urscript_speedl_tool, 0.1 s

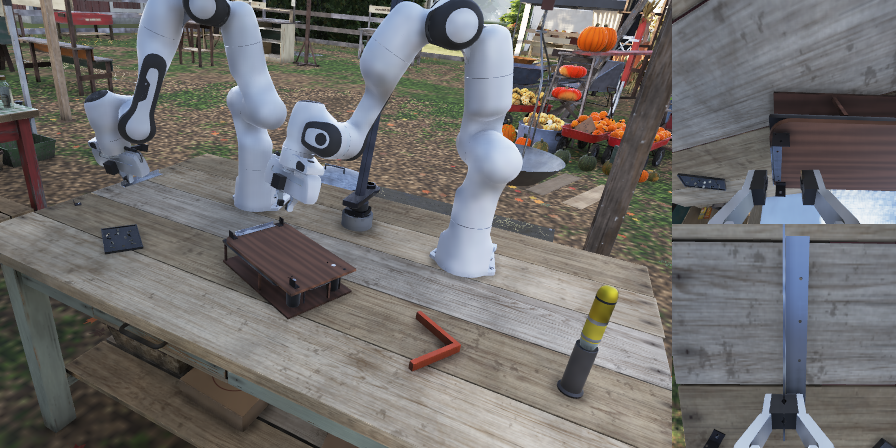R -636 566 1416, 12 97 22, 89 -1 -45, 1. L -102 511 1172, -20 97 -16, 67 2 -74, 28. Camera 648, 3 43 90, 100 -8 0

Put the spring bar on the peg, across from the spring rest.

speedl(in_tool([-0.062, 0.219, -0.096, -0.12, 0.00, -0.01]), a=5) # right
rq_move(254) # right
speedl(in_tool([-0.109, 0.037, -0.082, 0.10, -0.01, -0.22]), a=5) # left
rq_move(196) # left
